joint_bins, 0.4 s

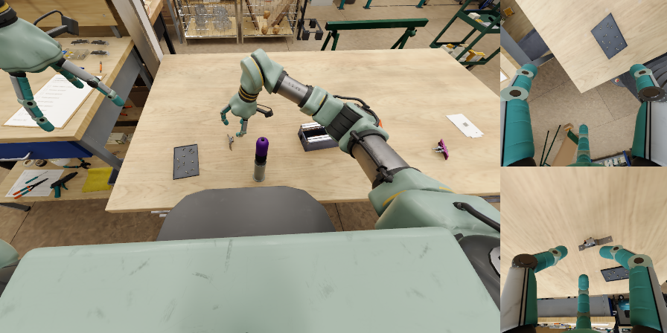R joints 67 13 -65 86 -145 106 75, 546 30 86, 9 30 -95, -73 67 15, 56, tips 0 -36 147, 31 18 146, -31 18 146. L joints 124 63 -104 104 -117 128 -94, 430 373 305, 0 0 -100, 0 -100 0, 142, tips 0 82 147, 71 -41 147, -71 -41 147. Torso joints 312. Base. Camera 92 -1 569, 49 -3 -87, -5 -100 0

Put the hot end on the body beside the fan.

116 127 148 116 136 130 219 101 128 128 128 128 128 128 128 128 128 129 128 128 127 128 129 127 255 128 128 128 128 128 128 128 128 128 127 128 128 128
